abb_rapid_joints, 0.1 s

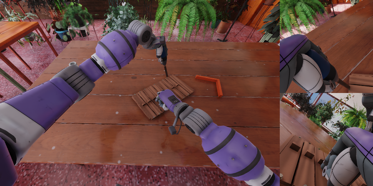R joints 57 33 -55 107 18 -27 23, 521 32 23, 39 38 -84, 59 60 54, 0, tips 21 44 81, 17 51 126, 6 44 74, -10 40 66. L joints 91 21 -46 72 48 -61 30, 706 56 145, 7 -33 -94, -98 15 -13, 27, tips 15 -27 123, 21 -70 125, 4 -68 124, -12 -68 122. Torso joints 365. Base. Head 17 50. Camera 179 23 480, 61 19 -77, 29 -96 0
T_ROB_R: MoveAbsJ [57.5,33.0,-55.4,107.2,18.1,-26.6,23.4], vmax, fine, tool0;
T_ROB_R: g_MoveTo 0.0;
T_ROB_R: Set_thumb [21.0,44.0,80.6];
T_ROB_R: Set_index [16.6,51.4,125.5];
T_ROB_R: Set_middle [5.9,43.6,74.3];
T_ROB_R: Set_ring [-9.9,40.4,65.9];
T_ROB_L: MoveAbsJ [91.5,21.2,-45.9,72.2,47.9,-60.8,30.3], vmax, fine, tool0;
T_ROB_L: g_MoveTo 27.0;
T_ROB_L: Set_thumb [15.1,-27.1,123.3];
T_ROB_L: Set_index [20.9,-70.3,124.8];
T_ROB_L: Set_middle [3.7,-67.9,123.7];
T_ROB_L: Set_ring [-12.3,-67.7,121.9];
Set_torso [365.1];
Set_base [0.0,0.0,0.0];
Set_head [17.1,50.1];

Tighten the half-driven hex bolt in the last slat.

T_ROB_R: MoveAbsJ [57.9,33.3,-55.3,107.9,18.5,-27.3,23.5], vmax, fine, tool0;
T_ROB_R: Set_thumb [21.1,44.1,80.6];
T_ROB_R: Set_index [16.6,50.4,125.5];
T_ROB_R: Set_middle [5.9,43.6,74.4];
T_ROB_R: Set_ring [-9.9,40.7,66.0];
T_ROB_L: MoveAbsJ [99.6,14.6,-50.3,63.9,44.7,-68.4,29.5], vmax, fine, tool0;
T_ROB_L: g_MoveTo 11.6;
T_ROB_L: Set_thumb [18.3,-57.0,111.3];
T_ROB_L: Set_index [20.5,-51.7,118.9];
T_ROB_L: Set_middle [4.1,-62.1,121.8];
Set_base [0.0,-0.3,0.0];
